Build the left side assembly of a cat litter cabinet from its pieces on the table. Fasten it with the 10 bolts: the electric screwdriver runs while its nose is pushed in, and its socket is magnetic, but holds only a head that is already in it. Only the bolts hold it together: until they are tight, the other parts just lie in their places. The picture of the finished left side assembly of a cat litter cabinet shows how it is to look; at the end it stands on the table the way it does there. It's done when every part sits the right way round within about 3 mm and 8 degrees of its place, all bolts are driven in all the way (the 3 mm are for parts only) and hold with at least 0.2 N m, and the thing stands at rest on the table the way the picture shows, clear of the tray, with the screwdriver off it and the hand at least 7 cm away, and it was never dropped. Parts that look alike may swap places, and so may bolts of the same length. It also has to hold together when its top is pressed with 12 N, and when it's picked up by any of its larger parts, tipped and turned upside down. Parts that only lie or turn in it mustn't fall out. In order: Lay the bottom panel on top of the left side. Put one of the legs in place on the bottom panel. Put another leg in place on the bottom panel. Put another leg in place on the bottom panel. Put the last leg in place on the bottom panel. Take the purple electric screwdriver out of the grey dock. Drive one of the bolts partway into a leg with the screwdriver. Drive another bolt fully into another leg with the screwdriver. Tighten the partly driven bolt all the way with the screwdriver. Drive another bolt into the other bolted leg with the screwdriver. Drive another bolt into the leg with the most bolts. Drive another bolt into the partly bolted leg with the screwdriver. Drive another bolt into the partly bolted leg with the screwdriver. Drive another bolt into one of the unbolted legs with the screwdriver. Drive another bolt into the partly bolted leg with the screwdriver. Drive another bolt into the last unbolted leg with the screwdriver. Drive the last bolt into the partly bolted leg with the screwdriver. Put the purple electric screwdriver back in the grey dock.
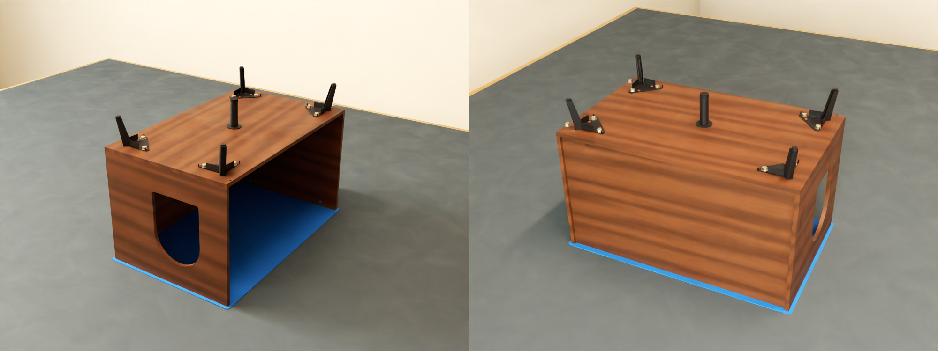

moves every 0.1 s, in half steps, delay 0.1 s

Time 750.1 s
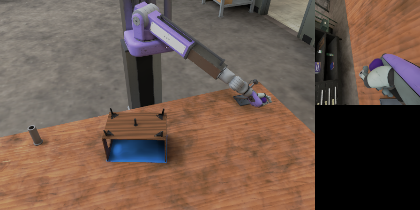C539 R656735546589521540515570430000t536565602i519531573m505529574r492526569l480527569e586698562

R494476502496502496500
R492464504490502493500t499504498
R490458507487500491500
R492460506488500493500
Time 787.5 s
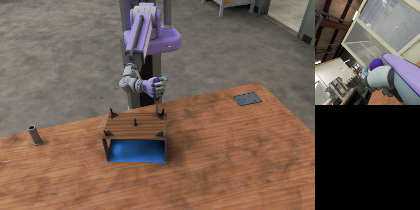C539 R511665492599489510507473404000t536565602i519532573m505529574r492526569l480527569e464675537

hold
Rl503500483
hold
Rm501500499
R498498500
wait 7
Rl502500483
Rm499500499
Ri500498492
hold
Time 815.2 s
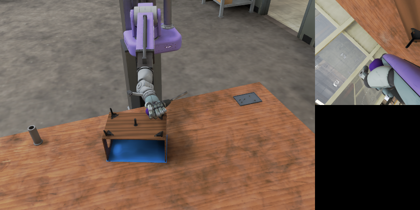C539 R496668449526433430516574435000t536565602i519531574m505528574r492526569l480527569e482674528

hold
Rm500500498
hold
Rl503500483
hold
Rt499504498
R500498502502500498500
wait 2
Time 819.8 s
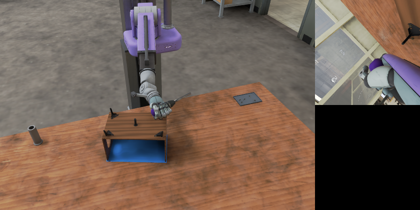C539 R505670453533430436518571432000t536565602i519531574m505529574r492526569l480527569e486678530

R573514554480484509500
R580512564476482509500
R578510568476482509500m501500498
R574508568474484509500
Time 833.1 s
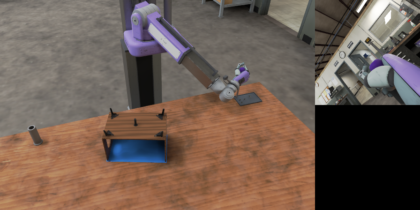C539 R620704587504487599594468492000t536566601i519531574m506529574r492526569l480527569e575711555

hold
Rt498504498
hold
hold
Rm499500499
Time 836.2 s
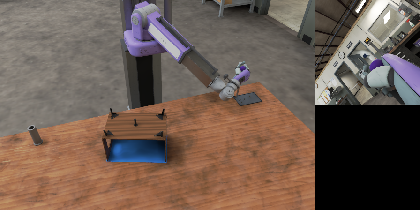C539 R621701586506487599595471491000t536566601i519531574m506529574r492526569l480527569e575708555

R527498480503512522500
R531506474503516526500l502500485
R534510470504518528500
R536512468506520530500i500499492
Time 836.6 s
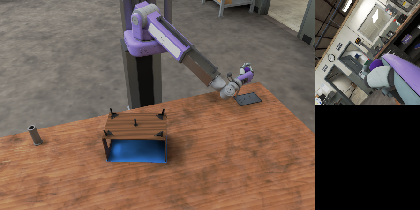C539 R627702582516486598597486482000t537565601i519531574m506529574r492526569l480527569e575706554

R538516468506520532500t498504498l503500485
R538518466506520532500
R540518466508520530500m499499499
R540518466508522530500
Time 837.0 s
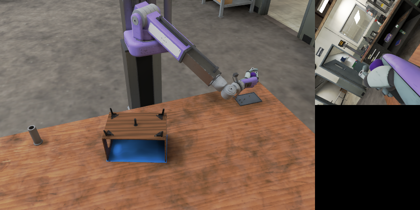C539 R637706574533485593594511468000t537565601i519531573m506529574r492526569l480527569e576704552

R540520468508522532500
R538520468506522532500t498504498
R536518468506522530500m500500498
R534516468508524528500t497504498
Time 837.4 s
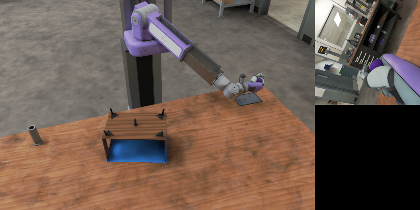C539 R646711566549489586584532456000t537565601i519531573m505528574r492526569l480527569e579701552

R534518468508526528500
R534520470508526528500
R534522470508524528500m501501499
R532526470510524528500
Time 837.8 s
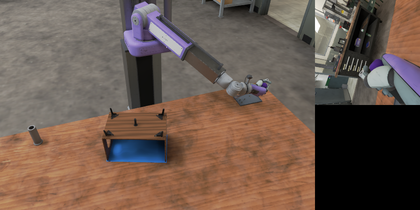C539 R654716559565494576568549446000t536565602i519531574m505528574r492526569l480527569e583699553

R530528468509526526500i501499492
R526526470507526524500
R523526475507524520500
R515526483505518514500
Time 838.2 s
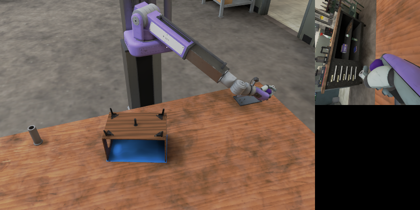C539 R661723552577500564550563440000t536565602i519531573m506529574r492526569l480527569e588699554

R506528494503510510500
R498526500l504501485
R494520504500502502500
R494512506500502502500i502499492m500500498
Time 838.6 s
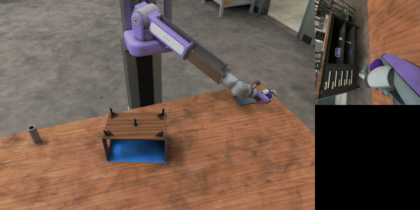C539 R662729551580502560545565439000t536565602i519531573m506529574r492526569l480527569e589703555

Rl503500485
R498498502
hold
Rm499500499r500503484l503500485
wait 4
Rt498505498
Ri501499492m501500499
hold
hold
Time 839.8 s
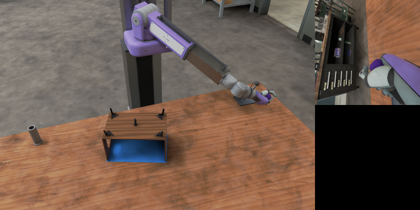C539 R662730552580502560544565439000t536566601i519531574m506528574r492526569l480527569e589703555

hold
hold
hold
Rm500499498l502500485
hold
hold
Rl503500485
Rt498504496
hold
Ri500499491m500500499
hold
hold
Rt499503499
hold
hold
Ri501499492m499501499
hold
hold
hold
Rl503500485
Rm501500499
hold
Rt498504499
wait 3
R496498500500500502500r500503483
R494500498m500499498
R494500498502502502500
R492500502
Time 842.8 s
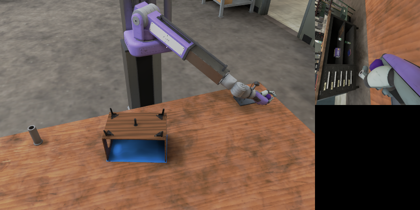C539 R661730551580502560544566439000t536565603i519532573m506529574r492526569l480527569e588704555

R492498506500500502500t497504497
R492498506
R492498504l504500484
R492498504500502502500
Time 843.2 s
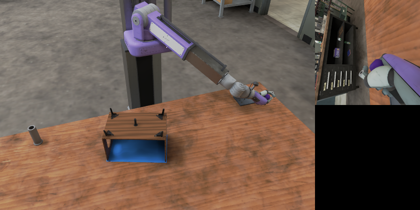C539 R660730552580502559543566439000t536565602i519532573m506528574r492526569l480527569e587704556

R490498503500504502500m500500499
R488496499498506500500i502499492l503500485
R488496497
hold
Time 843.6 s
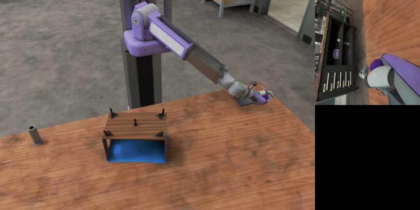C539 R659730552582502557542566438000t536566601i519532573m506529574r492526569l480527569e586704557

Ri501499492
hold
hold
hold
Rt498503498m500501499
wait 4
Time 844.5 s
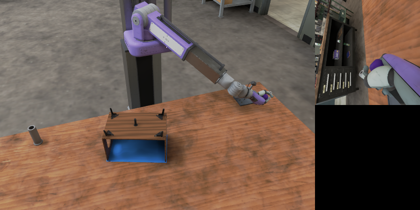C539 R658730552582502557541566438000t537565602i519531573m505529574r491526569l480527569e585704557

hold
hold
Rt499503499l502500485
Rm499500499
hold
hold
Rm500499498l503501485
hold
Rr499503484
hold
Rm501500499
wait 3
Ri500499492
Rt498504498
hold
hold
R496496500500502500500r500503484
R496496496500506500500
R496496496
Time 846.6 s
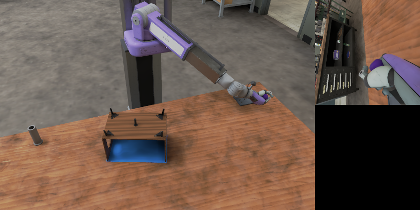C539 R658730551583502555540566437000t536565602i519532573m506529574r492526569l480527569e585703558

Ri501499492m499500499
R496498502500502502500t497504498
hold
R498500500502500502500
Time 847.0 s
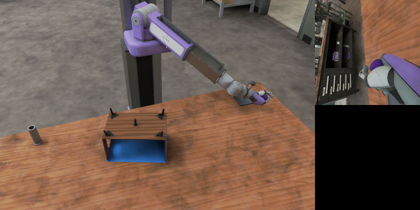C539 R658731551584502555539566437000t536565602i519532573m505529574r492526569l480527569e584703558

R500504500504500504500
R500506500504502506500
R500506498504502506500m501501499
R500504500504502506500
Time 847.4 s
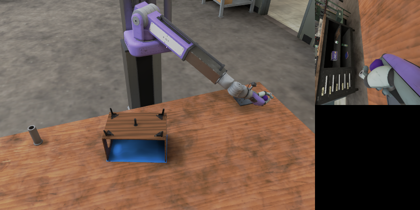C539 R658732551584503555538569439000t536565602i519532573m505529574r492526569l480527569e585704557

hold
hold
hold
hold
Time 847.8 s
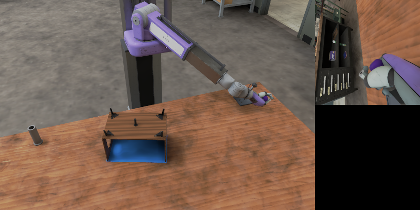C539 R658733551584504555537571439000t536565602i519532573m506529574r492526569l480527569e586704557

Rm500500498
hold
Ri502498492
Rt498504498m500499498
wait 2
Rm500500499
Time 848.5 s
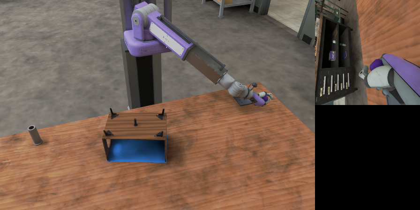C539 R658733551584504555537571439000t536565602i519531574m506529574r492526569l480527569e586704557

Rr500503483
R498494500t498504497
R498492500i501499492
R500490498
R500488498
R498478500496500496500
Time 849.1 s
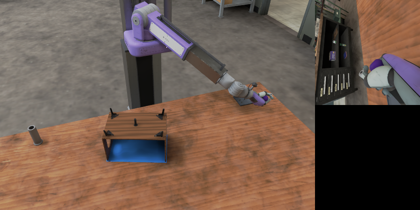C539 R659732550584503554537571439000t536566601i519531574m506529574r492526569l480527569e586703557

R494466504492500492500
R490456509487500491500
R489454511487500491500t499503499i500499492
R492468508492500492500
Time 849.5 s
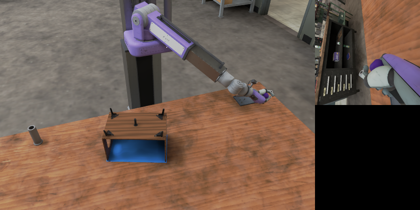C539 R658725551584502554540564435000t536566601i519531574m506529574r492526569l480527569e583699559

hold
hold
Rt498503498m499500499
hold
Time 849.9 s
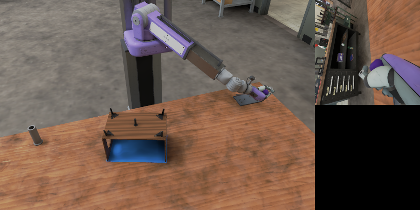C539 R657723552584501554542561433000t537565602i519531573m505529574r492526569l480527569e583698560

hold
hold
hold
Rm501500499
Ri501499492
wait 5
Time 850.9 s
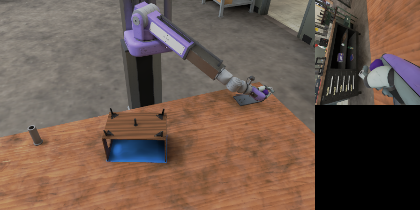C539 R657723552584501554542561433000t536565601i519531573m506529574r492526569l480527569e583698560

Rm500500498
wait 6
Rt497504499
hold
hold
Rm500500499
Rt498504497
hold
hold
Ri502498492
hold
Rl502500485
hold
Ri501499492
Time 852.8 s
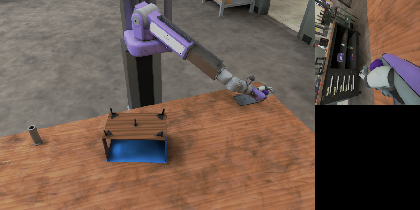C539 R657723552584501554542561433000t536565602i519531574m506529574r492526569l480527569e583698560

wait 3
Rl503500485
R496490500
R498478498
R492468492498500502500
R479464485496502500500
R463460478492504498500
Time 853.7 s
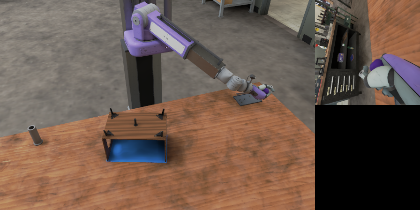C539 R656719551584501554542561433000t536565602i519531574m506529574r492526569l480527569e581694559

R446460471490506497500i500499492
R432460466488508497500l503501485
R420456460486508495500
R412454461484510495500
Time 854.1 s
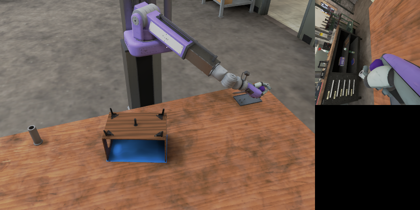C539 R645711544587503550540554426000t536565602i519531574m506529574r492526569l480527569e569688557

R410454461484510495500i501499492
R408454459484510495500
R407454455484510495500
R409456455484510495500
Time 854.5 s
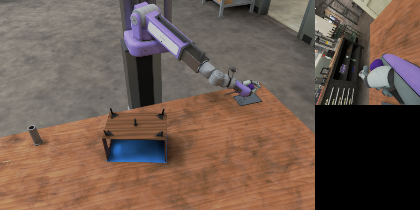C539 R626702535590505543537543418000t536565602i519531573m506529574r492526569l480527569e552682556

R411456455484510495500
R411456455484510493500t499504498
R413456457484510493500
R411456457484510493500l503500485
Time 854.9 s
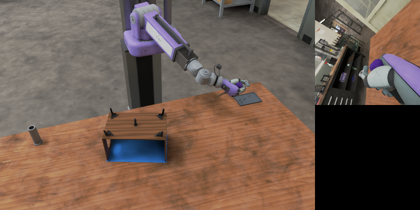C539 R610695526593505537533533412000t536565602i519531573m506529574r492526569l480527569e540679554

R409454455483510491500
R409456455485510491500
R409456455486510493500
R408456459484510493500r499503484
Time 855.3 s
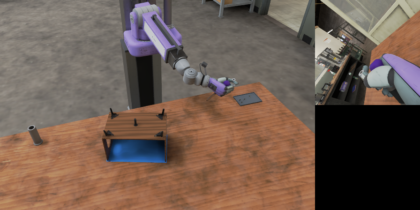C539 R590685515596503529527519406000t536565602i519531573m506529574r492526569l480527569e521674550

R406456461484512493500
R406456463484512493500
R406456465484512493500t498504498
R408456463484512493500
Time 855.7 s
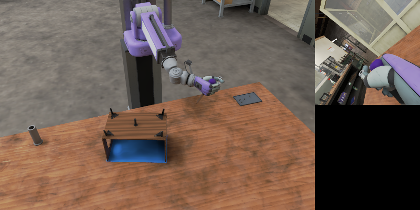C539 R571676507598502520520506402000t536565602i519531573m506529574r491526569l480527569e507670548

R410456459484512493500r500503484
R409456457484512493500
R409456457482514493500
R410458459482514493500
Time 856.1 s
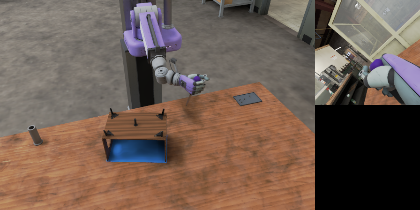C539 R552667498599499512512494401000t536565602i519531573m506529574r492526569l480527569e494668544

R410460459481514491500
R412462463483514491500i502499492
R414464467483514491500
R418468473484512493500
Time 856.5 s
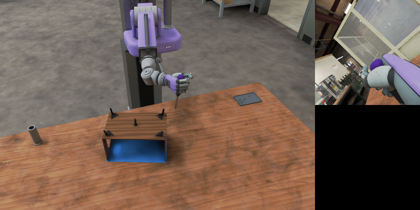C539 R534659490600494502501481402000t536565602i519531573m506529574r492526569l480527569e481666540

R429474476486512493500i501499492m499500499
R439482479488510495500
R451492485490508495500
R463504492492506496500
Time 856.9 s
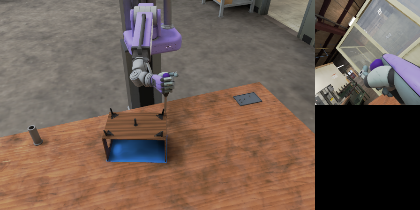C539 R519655484599489496493471405000t537565602i519531573m505529574r492526569l480527569e473667537

R480516497l502500486
R492522502498502500500m501500499
R500524504
R502516504t497504498
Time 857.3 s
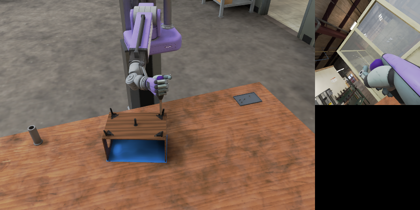C539 R516659484599487493490468406000t537565602i519531574m505529574r492526569l480527569e471672537

R502506502
Rl503501485
hold
Ri500499492
hold
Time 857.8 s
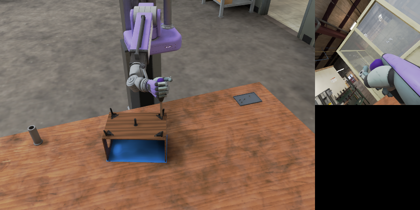C539 R516660484599487493490468406000t536565602i519531573m506529574r492526569l480527569e472673537

hold
hold
Ri501499492
hold
hold
Rr500503484
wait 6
Ri502499492
hold
Rm500499498
Rt498504497
hold
hold
hold
hold
Rt499503499i501499492m499500499
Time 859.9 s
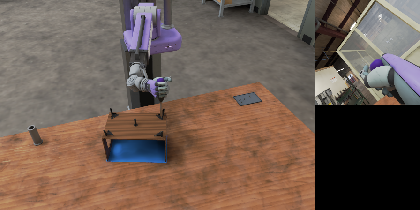C539 R516660484599487493490468406000t536566601i519531574m506528574r492526569l480527569e472673537

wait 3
Rm500501499
Rm501501499
R500500500
R500502500
R502504502l503500485
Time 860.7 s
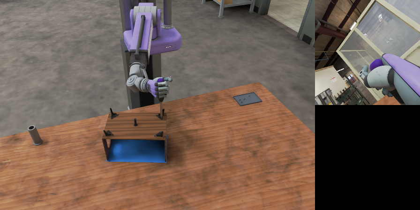C539 R516661484599487493490468406000t537565602i519531573m506529574r492526569l480527569e472673537

hold
R502502502t498503498
R502502502
R500502502i500499492
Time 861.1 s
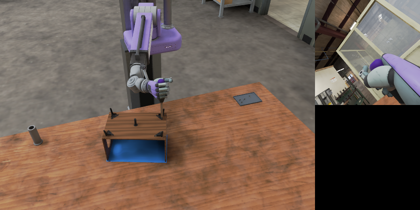C539 R517662484599487493490468406000t537565602i519531573m506529574r492526569l480527569e472674536

hold
Rm500500498
R500498500
hold
Rt498503499m500499499
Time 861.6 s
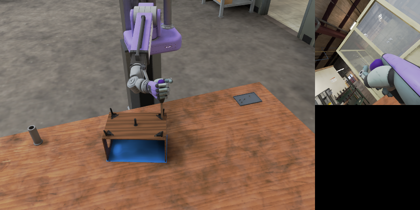C539 R517662483599487493490468406000t536565601i519531573m506529574r492526569l480527569e472674536

R498500502
hold
R500498502
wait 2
Rt497504498
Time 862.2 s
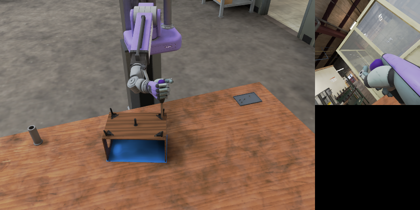C539 R517662484599488493490468406000t536565602i519532574m506529574r492526569l480527569e472674536

Rm500500498
Ri501500492
hold
hold
hold
hold
Ri502499493m500501499
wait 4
Rt498503498
hold
hold
Rm500500498r500503483l502500486
hold
hold
Rt499503498i501499492m500499499
Rl503501486
hold
hold
hold
Ri500498493l503500485
hold
hold
R496498502
Rm500500498
R498496502t498503499
